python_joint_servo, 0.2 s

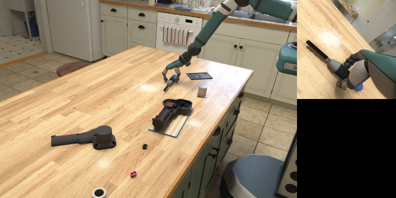R joints -10 66 85 -9 0, 689 125 22, 0 0 -100, 98 18 0, 51, tips 14 13 124, 24 79 125, 6 79 126. Torso joints 698. Base. Camera 85 1429 653, 44 -76 -47, -85 -52 4
arm.servo_j([-0.172, 1.156, 1.489, -0.149, -0.006])
arm.gripper.move(0.051)
arm.move_thumb(0.014, 0.013, 0.124)
arm.move_index(0.024, 0.079, 0.125)
arm.move_middle(0.006, 0.079, 0.126)
torso.move(0.698)
base.move(0.000, 0.000, 0.000)

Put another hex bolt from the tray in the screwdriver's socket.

arm.servo_j([-0.172, 1.156, 1.488, -0.148, -0.006])
arm.gripper.move(0.058)
arm.move_thumb(0.015, 0.010, 0.124)
arm.move_index(0.024, 0.083, 0.125)
arm.move_middle(0.006, 0.084, 0.125)
